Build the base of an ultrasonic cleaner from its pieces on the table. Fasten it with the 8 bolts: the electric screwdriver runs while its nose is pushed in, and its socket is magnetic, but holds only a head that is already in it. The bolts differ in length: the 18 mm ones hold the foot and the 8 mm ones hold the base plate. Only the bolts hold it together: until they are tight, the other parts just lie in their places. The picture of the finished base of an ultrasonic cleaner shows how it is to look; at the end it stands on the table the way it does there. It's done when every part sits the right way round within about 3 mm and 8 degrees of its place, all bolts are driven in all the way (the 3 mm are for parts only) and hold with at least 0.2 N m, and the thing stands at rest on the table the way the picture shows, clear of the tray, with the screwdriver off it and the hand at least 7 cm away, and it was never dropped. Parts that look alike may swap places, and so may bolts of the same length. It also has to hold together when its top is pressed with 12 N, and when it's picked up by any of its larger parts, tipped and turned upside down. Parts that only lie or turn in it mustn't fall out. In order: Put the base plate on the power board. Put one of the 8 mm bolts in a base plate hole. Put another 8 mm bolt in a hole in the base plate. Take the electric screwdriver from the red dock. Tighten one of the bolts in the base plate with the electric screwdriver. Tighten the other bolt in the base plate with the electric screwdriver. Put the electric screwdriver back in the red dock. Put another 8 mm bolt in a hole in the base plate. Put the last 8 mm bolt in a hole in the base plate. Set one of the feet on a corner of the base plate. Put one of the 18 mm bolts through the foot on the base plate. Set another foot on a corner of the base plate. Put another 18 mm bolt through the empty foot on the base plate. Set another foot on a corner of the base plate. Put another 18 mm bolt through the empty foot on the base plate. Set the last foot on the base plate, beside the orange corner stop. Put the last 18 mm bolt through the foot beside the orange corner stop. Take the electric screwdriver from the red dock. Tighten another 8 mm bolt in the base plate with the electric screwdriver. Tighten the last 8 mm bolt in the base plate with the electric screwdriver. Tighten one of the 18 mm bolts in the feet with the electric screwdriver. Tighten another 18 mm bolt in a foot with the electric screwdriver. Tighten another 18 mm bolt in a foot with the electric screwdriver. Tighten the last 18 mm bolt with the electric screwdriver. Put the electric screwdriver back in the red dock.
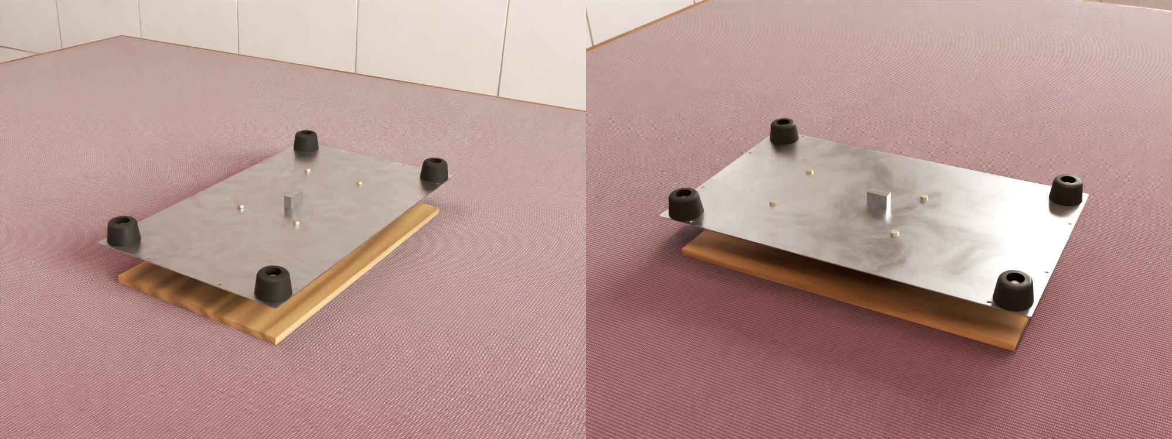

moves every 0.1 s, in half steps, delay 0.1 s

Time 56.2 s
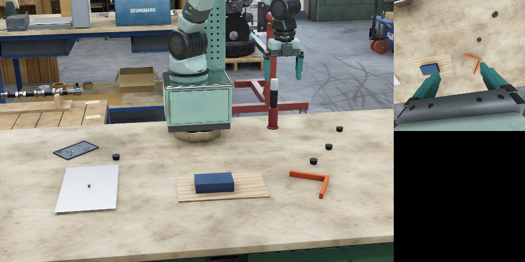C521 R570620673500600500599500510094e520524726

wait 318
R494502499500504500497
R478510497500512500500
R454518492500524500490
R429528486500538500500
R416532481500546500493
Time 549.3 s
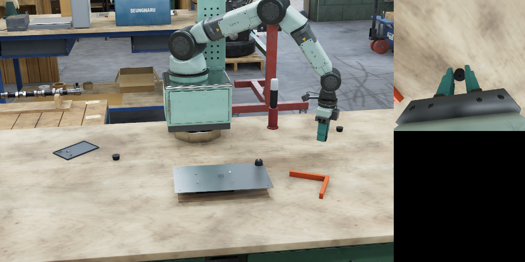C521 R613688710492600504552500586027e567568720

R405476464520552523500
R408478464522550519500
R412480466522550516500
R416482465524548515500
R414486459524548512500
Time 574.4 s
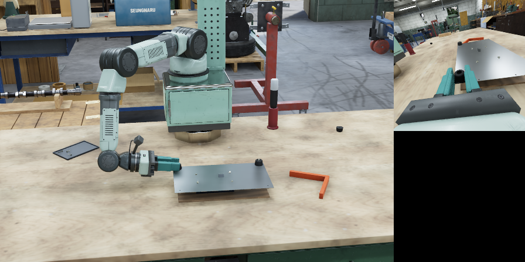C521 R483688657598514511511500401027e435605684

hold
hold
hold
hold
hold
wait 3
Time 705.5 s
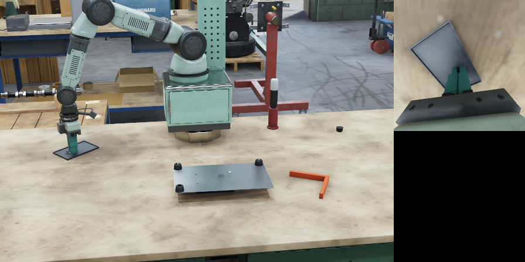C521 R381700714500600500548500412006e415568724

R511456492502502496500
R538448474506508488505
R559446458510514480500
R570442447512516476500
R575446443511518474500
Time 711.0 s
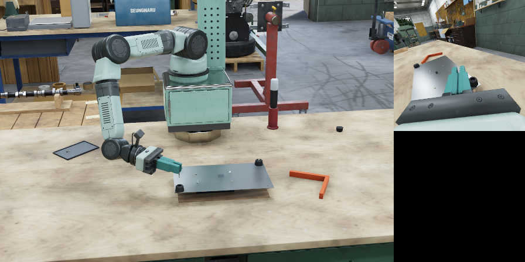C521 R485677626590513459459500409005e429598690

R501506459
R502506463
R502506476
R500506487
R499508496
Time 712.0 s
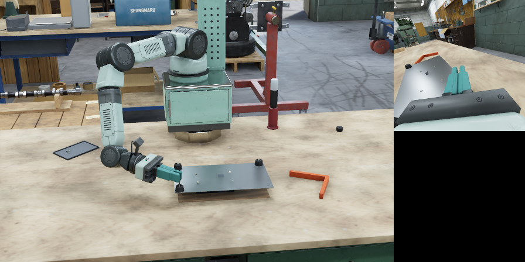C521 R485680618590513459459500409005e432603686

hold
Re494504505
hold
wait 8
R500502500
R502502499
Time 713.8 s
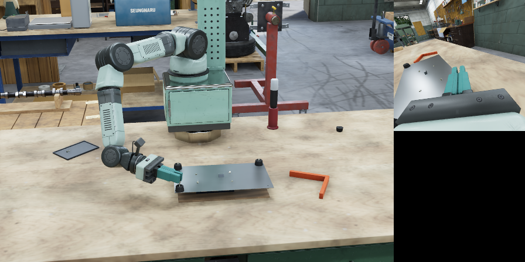C521 R486681618590514458458499409005e431604687

R500502500
R500502500
hold
R500502500
R500504500
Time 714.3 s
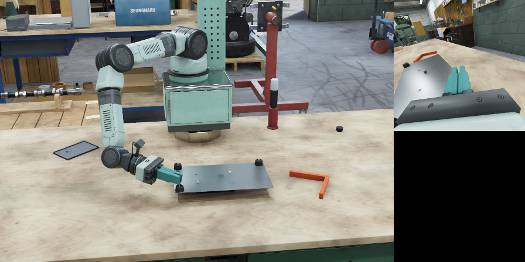C521 R486682618590514458458499409005e431605687

hold
hold
hold
hold
hold
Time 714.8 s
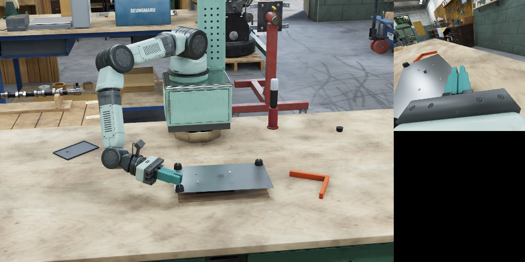C521 R486682618590514458458499409005e431605687

hold
hold
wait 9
R501502502
hold
R500502500500498500500
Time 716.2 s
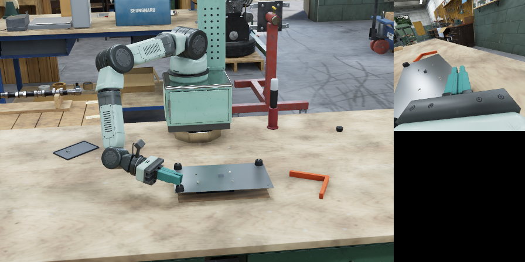C521 R486682618590514458458499409005e431605687

R500504500
R501506502
R500506500
hold
R500502500
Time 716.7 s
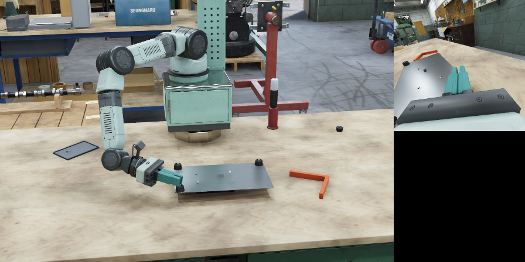C521 R486683618590514459459499409005e432606687

hold
R500502500
hold
R500502500
hold
hold
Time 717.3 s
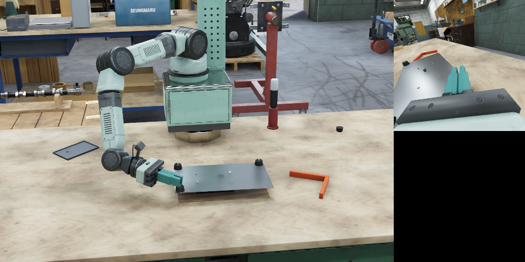C521 R486684618590514459459499409005e432607686

hold
hold
hold
hold
hold
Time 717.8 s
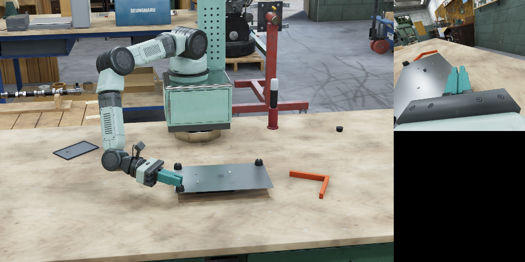C521 R486684618590514459459499409005e432607686

hold
hold
hold
hold
hold
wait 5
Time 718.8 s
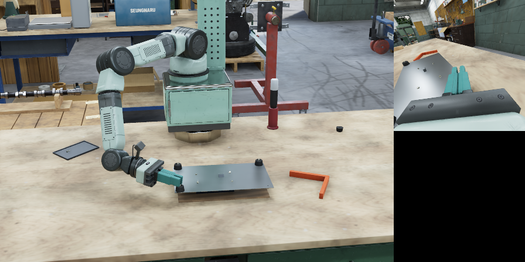C521 R486684618590514459459499409005e432607686

R500502500500500500519
hold
hold
R500500500
hold
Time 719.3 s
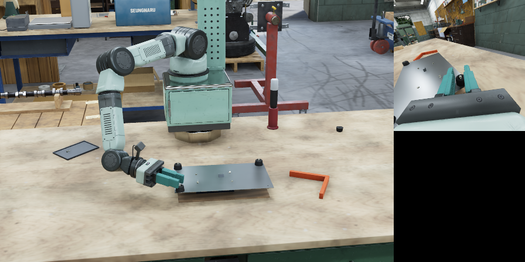C521 R486684618590513459459499409024e432607686

hold
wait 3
Re494502505
hold
hold
hold
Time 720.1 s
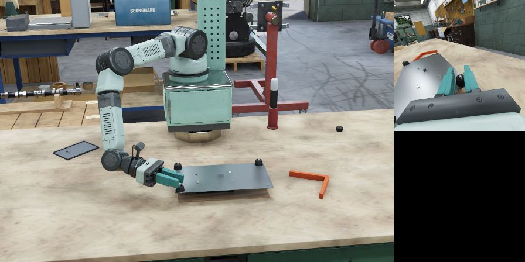C521 R486684618590514459459499409024e431607687

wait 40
R501488502
R502466503
R518458517501490504503
R546462538504474512500
R569474558505462516506
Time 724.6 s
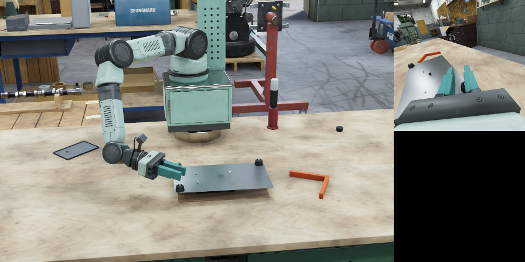C521 R491676622593518467467499406027e433597686

R580486570504456519500
R584494575503454520503
R580496573502454519500
R581496577500452520504
R579496578498454521500
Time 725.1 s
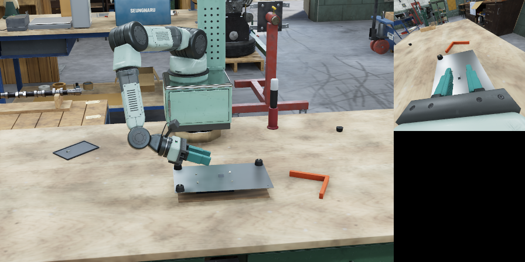C521 R511674640594534504504499400037e445585680

R581496577496454521503
R577498569494454519500
R580498570492452519503
R583500570492454519500
R581500567489456518503
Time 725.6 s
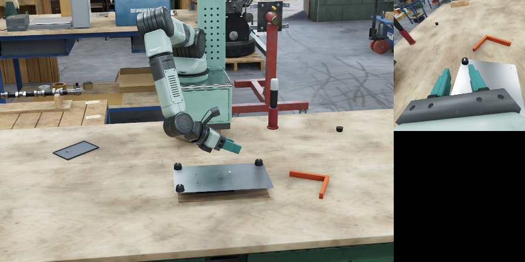C521 R533673660576552539547498412043e468573674

R580498563488454517500
R576500558486454515504
R579506561485452516500
R577510565482452513503
R575510569481452512500
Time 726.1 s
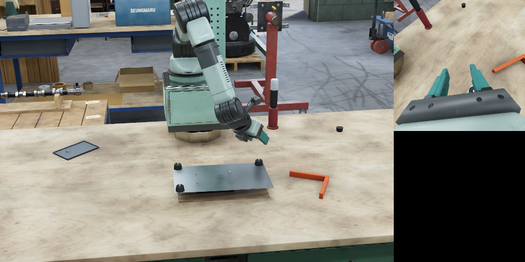C521 R557674679541569559583498444053e503564676

R569510571483454510500
R568508574483456508500
R566506571482460506500
R568504574482462503500
R567504572482462503500
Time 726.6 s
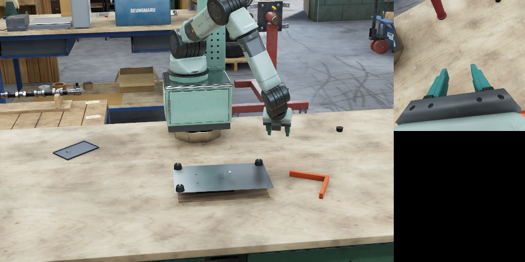C521 R576677699511581557598499483053e529560686

R566504571481460502500
R570506570482458499500
R571508567482458499500
R571508564480458497500
R570506563481458494500
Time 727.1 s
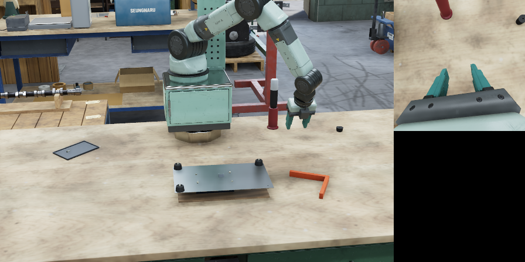C521 R595678718491590542597499522053e552560704

R571508564481456494500
R573512567481456492500
R576514568482456489500
R578514564482456489500
R581518564483456488500
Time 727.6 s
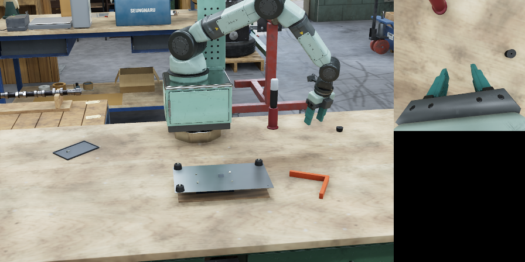C521 R616681736486597520579499561053e568565726

R580520560485456486500
R580520560486456485500
R582516566488456484500
R575518563490460483500
R561522554492466483500
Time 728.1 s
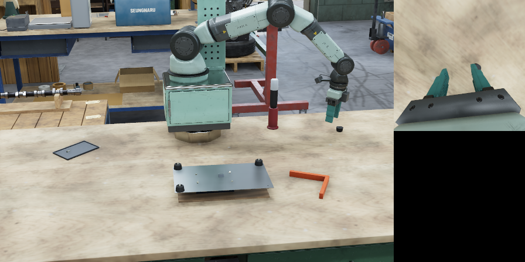C521 R638686754494600503548500588053e578577744

R539528535494476489500
R518532517
R502526503
R500512500
hold
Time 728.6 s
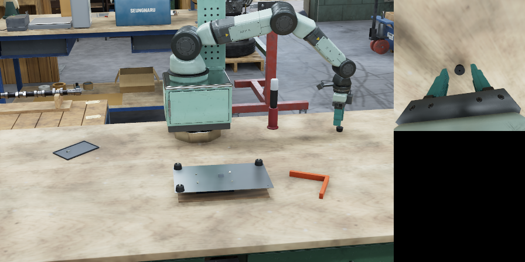C521 R643693759499600500539500592053e580584748

hold
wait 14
R499502498
R500508497
R503516498500498500496
R503522498
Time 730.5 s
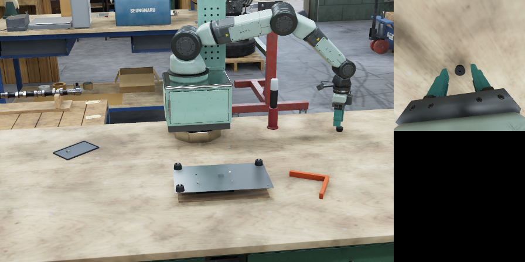C521 R643694758499600500539500592053e580584748

R502522499
R502522499500502500496
R502516499
R500510500500500500496
R500506500
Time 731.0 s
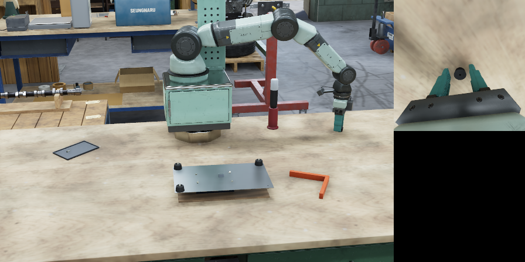C521 R643699758499600500539500592046e581589748

R500502500500500500496
R500500500
R500500500500500500496
hold
R500500500500500500496
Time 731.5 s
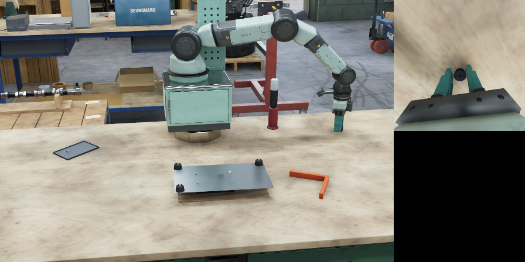C521 R643700758499600500539500592034e581590748

hold
R500500500500500500496
hold
R500500500500500500496
hold
R500500500500500500496
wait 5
Re500496510
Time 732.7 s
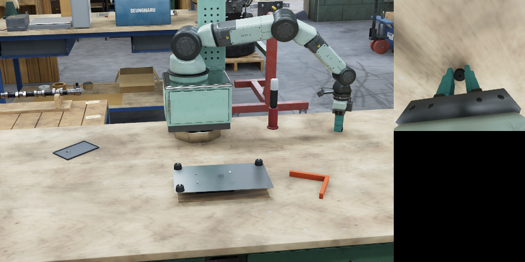C521 R643700758499600500539500592027e581590748

hold
hold
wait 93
R500488500
R500470500
R488452487501496502500
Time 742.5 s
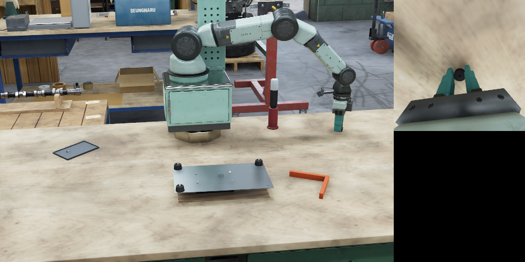C521 R643699758499600500538500592027e581589749

R467444463502492503500
R456448438501488504500
R449460423502484506500
R446472415502482506500
R444476412500482507500
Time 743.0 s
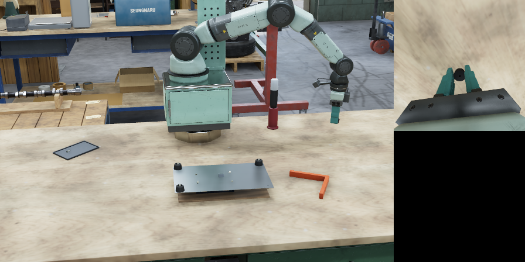C521 R635686746496600501530500595027e576573740

R442480416500480507500
R441480419502480506500
R443482421500482507500
R440486417500482507500
R440488417500482507500
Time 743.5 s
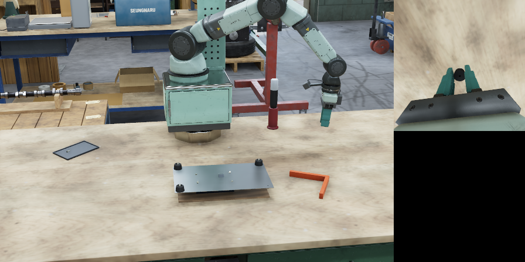C521 R617680721490599501511500599027e565563722

R440488417500482507500
R443488418500482507500
R443490418499482508500
R443490418498482511500
R443492415497482520500
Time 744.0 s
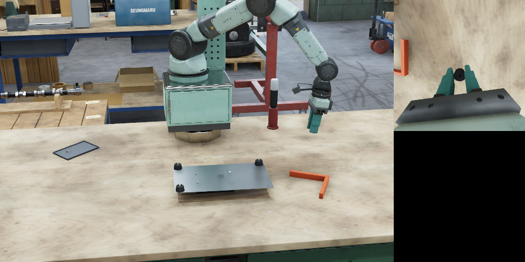C521 R601677698483599499493500600027e555560710

R445492414496482531500
R439492413493480540500
R438494414491480544500
R435494414487482545500
R435496411485482546500
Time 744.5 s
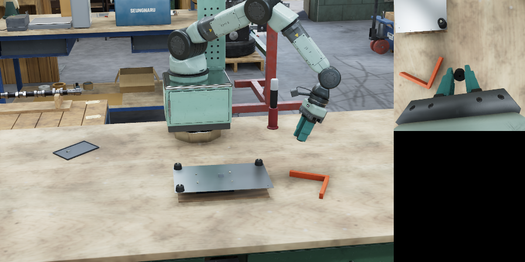C521 R584675674453587489475499597027e558569705

R441500415484480545500
R443506415483480543500
R442508413481480544500
R442508413480482543500
R443510415479480541500
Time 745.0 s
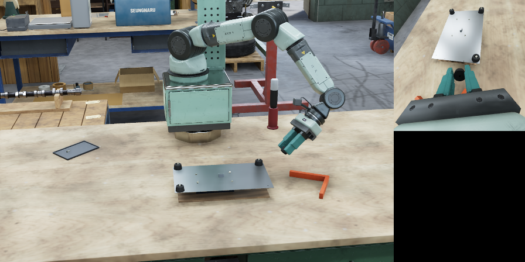C521 R567676651426558467459499591027e564586703

R442512416477480540500
R443512421476480538500
R450516430477482535500
R459524443480484530500
R474528462486490518500
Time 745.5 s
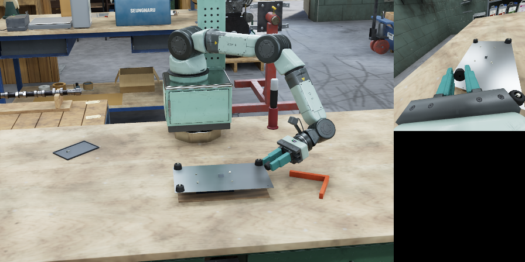C521 R553679631418524448446499584027e566603702

R489530486495496506500
R498524497
R501512502500498500500
hold
hold
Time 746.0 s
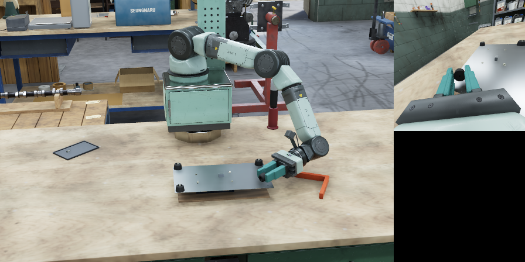C521 R549685626419514443442499581027e565614702

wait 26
R500502500
R500506500
R500512500
R500512500
R502508499
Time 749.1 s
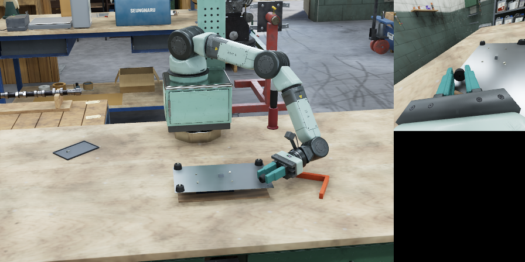C521 R549686627419514442442499581027e565615702

hold
R500502500500500500514
R500500500500500500511
hold
hold
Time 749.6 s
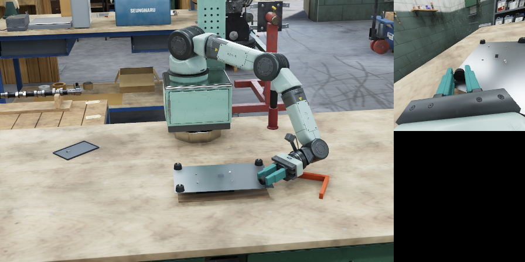C521 R549687626419514442442499581040e565617702

hold
hold
hold
hold
hold
hold
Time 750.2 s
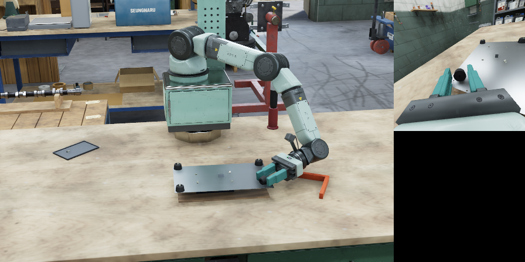C521 R549687626419514442442499581038e565617702

hold
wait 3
Re505500506
hold
R500500500504500495500
R497500500510500487500
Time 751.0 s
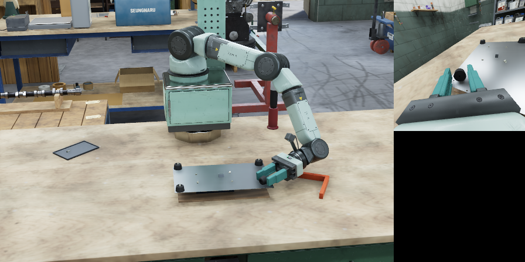C521 R549687626420516443442499581038e565616702

R499496498518500477500
R499496498525500466500
R499496498531498459500
R496496498533498457500
R496496498533500455500
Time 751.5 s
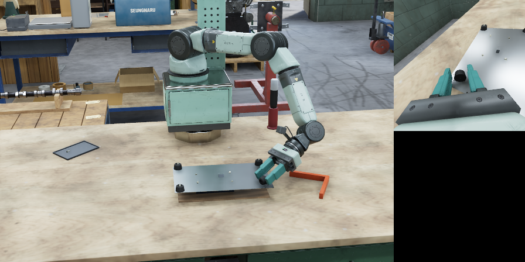C521 R549686626429548448441499580038e562597698

R497498500532500456500
R500498500532500456500
R501500502532498456500
R501502502533500457500
R500504500535500456500
